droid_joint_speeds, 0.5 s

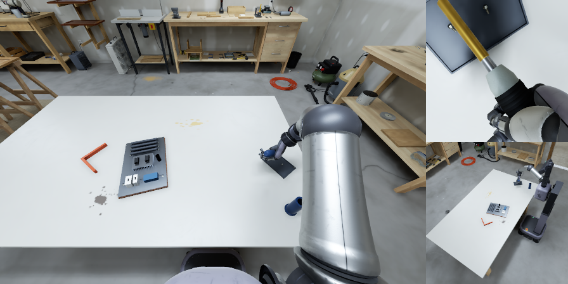R joints 118 9 -23 75 -133 70 -86, 536 -231 865, 43 73 -53, -68 -12 -72, 0, tips 14 55 98, 18 60 105, 4 31 101, -11 49 102. Torso joints 740. Base. Head 0 50. Camera 129 -2 1409, 65 0 -76, 0 -100 0

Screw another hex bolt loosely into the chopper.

[0.00, -0.14, 0.05, 0.22, -0.06, -0.37, -0.39, 1.00, 0.000, 0.000, 0.000, 0.000, 0.000, 0.000, 0.000, 0.000, 0.000, 0.000, 0.000, 0.000, 0.000, 0.000, 0.000, 0.000, 0.00, 0.00]
